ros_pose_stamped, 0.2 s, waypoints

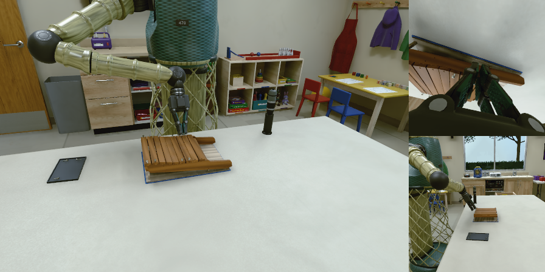R 520 -9 72, 48 10 -87, -24 97 -2, 6. Base. Camera 1463 4 517, -89 8 -45, 8 100 2
pose: {position: {x: 0.5197, y: -0.0088, z: 0.0716}, orientation: {x: -0.118, y: 0.960, z: 0.021, w: 0.255}}
gripper: {position: 0.0062}
base: {forward: 0.0000, left: 0.0000, turn_left: 0.000}

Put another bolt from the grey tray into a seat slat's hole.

pose: {position: {x: 0.5199, y: -0.0091, z: 0.0701}, orientation: {x: -0.118, y: 0.960, z: 0.021, w: 0.255}}
gripper: {position: 0.0005}
